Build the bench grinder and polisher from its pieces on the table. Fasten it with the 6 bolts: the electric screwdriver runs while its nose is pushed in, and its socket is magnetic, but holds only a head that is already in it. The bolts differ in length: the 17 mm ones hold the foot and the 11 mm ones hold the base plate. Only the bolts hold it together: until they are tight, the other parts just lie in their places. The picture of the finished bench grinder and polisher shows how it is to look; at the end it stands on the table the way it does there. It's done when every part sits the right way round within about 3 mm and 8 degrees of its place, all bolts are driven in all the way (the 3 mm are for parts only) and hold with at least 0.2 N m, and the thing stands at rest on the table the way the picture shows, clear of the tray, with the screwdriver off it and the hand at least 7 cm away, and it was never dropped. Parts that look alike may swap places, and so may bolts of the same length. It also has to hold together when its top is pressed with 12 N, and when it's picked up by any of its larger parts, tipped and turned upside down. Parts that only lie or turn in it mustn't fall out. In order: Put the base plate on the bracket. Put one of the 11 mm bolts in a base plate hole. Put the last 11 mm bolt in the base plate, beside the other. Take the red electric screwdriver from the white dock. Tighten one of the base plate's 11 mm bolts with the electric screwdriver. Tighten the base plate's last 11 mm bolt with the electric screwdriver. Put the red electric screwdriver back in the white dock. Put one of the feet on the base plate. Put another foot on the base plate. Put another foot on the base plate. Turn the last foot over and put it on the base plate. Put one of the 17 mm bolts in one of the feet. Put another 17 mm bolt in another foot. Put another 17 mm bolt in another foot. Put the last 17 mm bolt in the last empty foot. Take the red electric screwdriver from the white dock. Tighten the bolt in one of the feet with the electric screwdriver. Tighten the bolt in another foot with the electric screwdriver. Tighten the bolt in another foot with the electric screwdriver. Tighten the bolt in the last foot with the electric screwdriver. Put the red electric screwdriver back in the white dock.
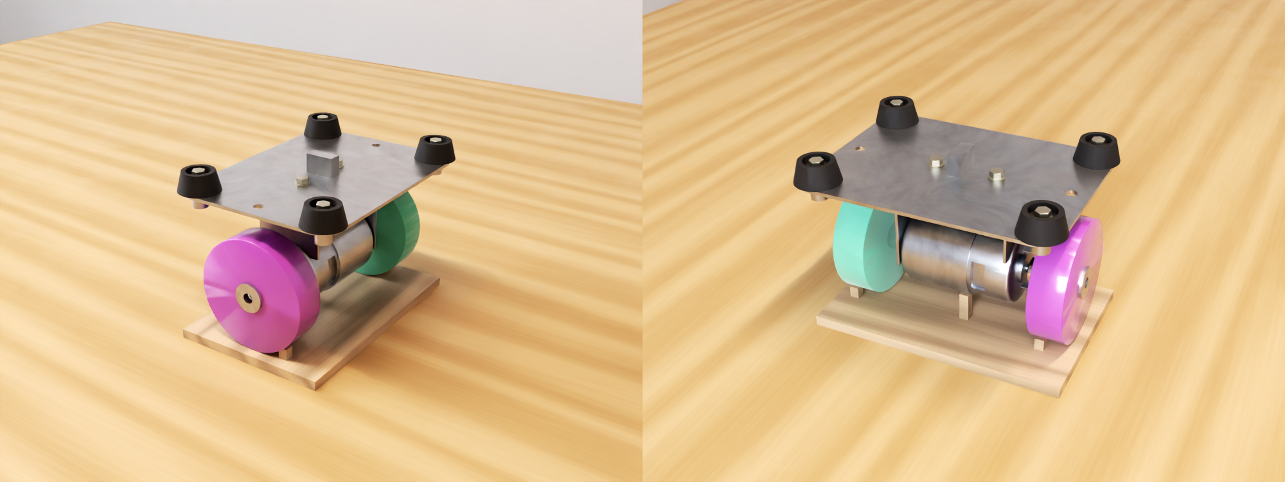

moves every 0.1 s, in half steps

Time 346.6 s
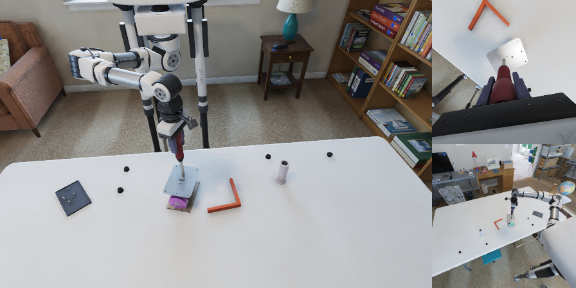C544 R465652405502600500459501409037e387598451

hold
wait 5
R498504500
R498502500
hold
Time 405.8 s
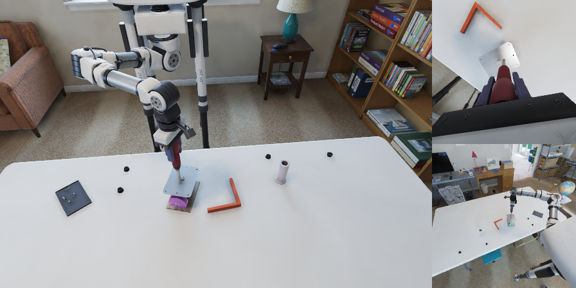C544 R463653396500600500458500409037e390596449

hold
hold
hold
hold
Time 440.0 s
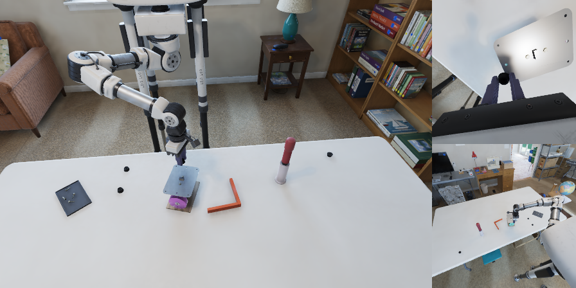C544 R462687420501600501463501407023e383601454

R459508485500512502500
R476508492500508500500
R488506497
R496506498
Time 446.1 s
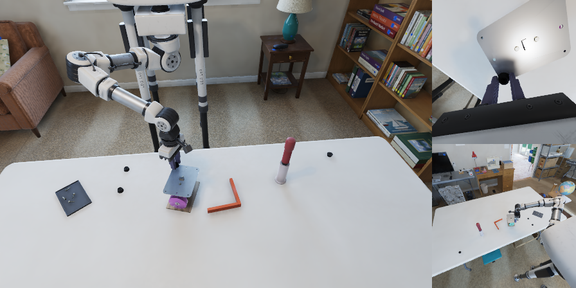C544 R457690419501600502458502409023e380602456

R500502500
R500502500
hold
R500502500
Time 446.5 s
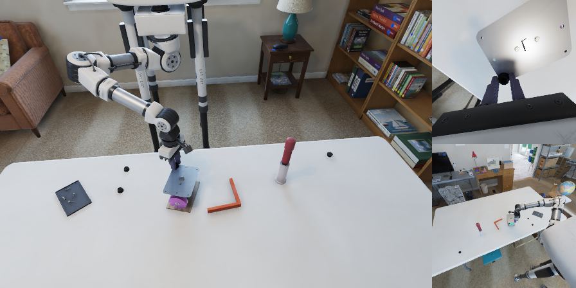C544 R457690419501600501458502409023e380602456

hold
hold
R500500500500500500514
R500500500500500500510
hold
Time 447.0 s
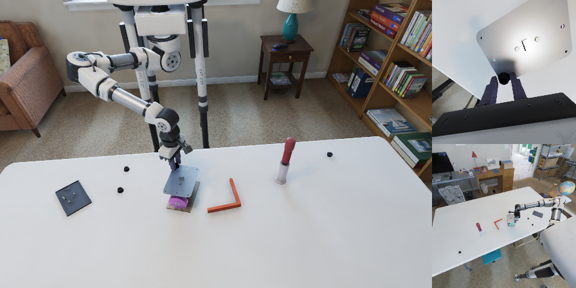C544 R457690419501600501458502409035e380603456

hold
hold
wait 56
R500498500
R498494502
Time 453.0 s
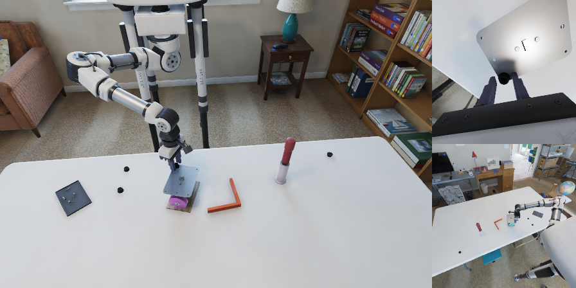C544 R457690419501600501458502409033e380602456

R494490504
R484490505
R467492510500504500500
R451500515500506500500
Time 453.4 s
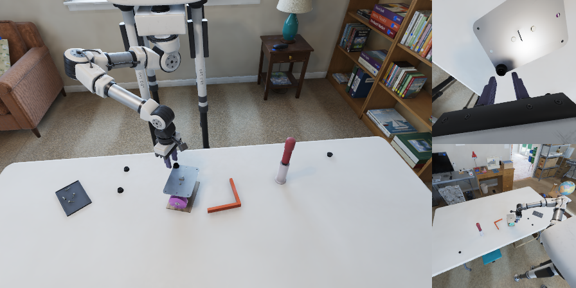C544 R452688420501600501457502410033e377601460

R433510519500506500500
R418518520500506500515
R411524516500508500500
R409528508500510500500
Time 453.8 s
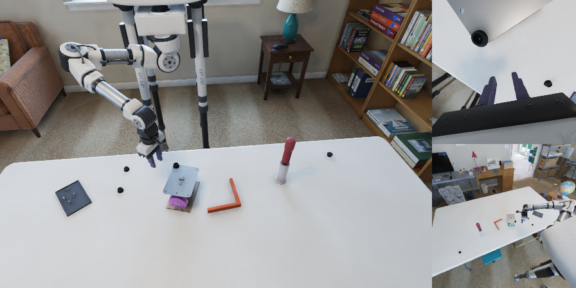C544 R434692424501600501452502412033e367601473

R408530496500510500500
R409530484500510502500
R412530470500510502500
R417528460500510500500
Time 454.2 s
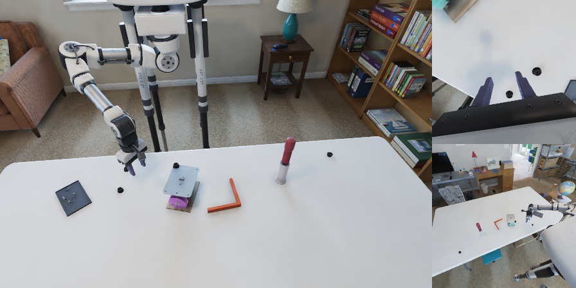C544 R417698420501600501446501416048e361604482

R421528450498508500500
R427528449498508502500
R441526452500506502500
R457522461500506502500
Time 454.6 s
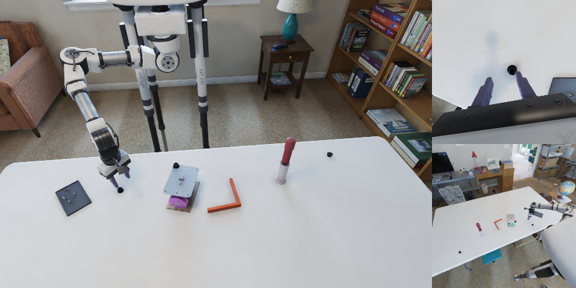C544 R400705409501600501441501419048e361609482

R470518472
R483512483
R493508491
hold
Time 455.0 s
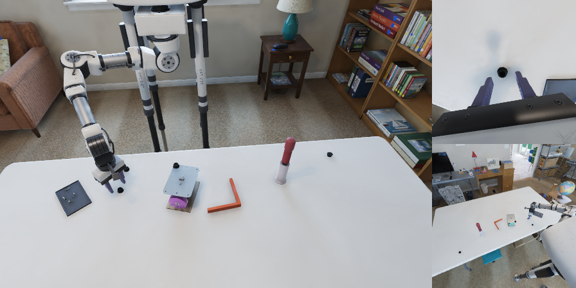C544 R397707406500600501440501420048e361612480

R500502500
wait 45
R500500500500500500487
hold
R502504500
R506510500
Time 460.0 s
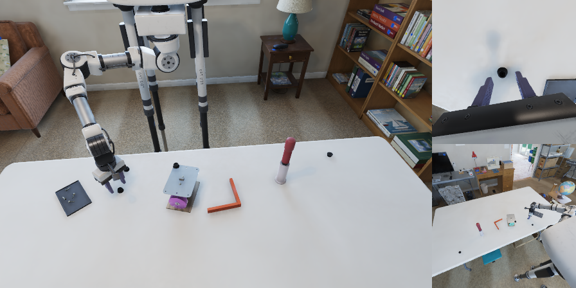C544 R397707406500600500440500420048e361612480

R508516501
R506518502
R502520502
R500516500
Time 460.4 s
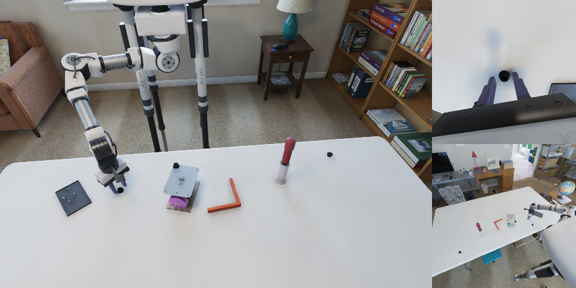C544 R398711406500600500440500420035e361614479

R500512500
R500508500
hold
R500502500
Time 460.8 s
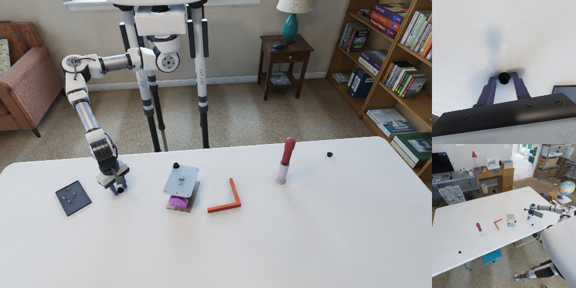C544 R398713406500600500440500420035e361615479

hold
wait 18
R500500498500500500465
hold
R500500500
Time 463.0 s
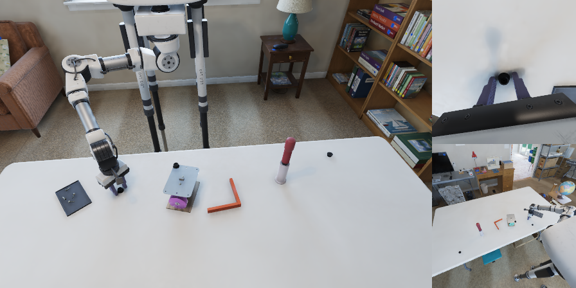C544 R398714406500600500440500420033e362616478

hold
hold
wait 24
R500498500
R500496500
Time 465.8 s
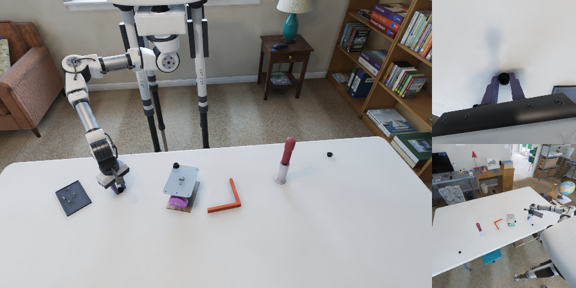C544 R398713406500600500440500420024e361615478

R506490498
R512484497
R527476492500498500500
R543468485500494498500
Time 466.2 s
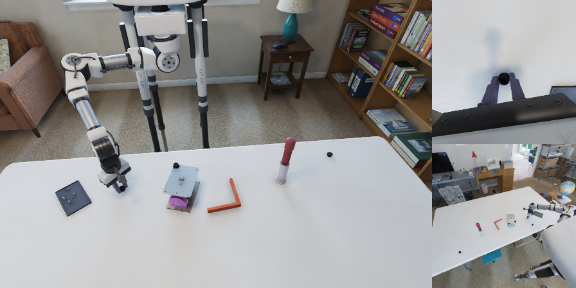C544 R402709404500600500441500419024e362614477

R562464478500492500500
R574462473500492500500
R582460472500490500500
R586458472500490500500
